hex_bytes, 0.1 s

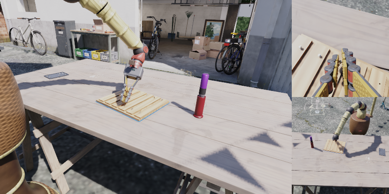R -90 377 808, -25 76 -61, -97 -14 22, 6. Base. Camera 437, 2 41 91, 100 -4 0

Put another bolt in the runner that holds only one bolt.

7FA7FE8027EF8047F9FB8800800800
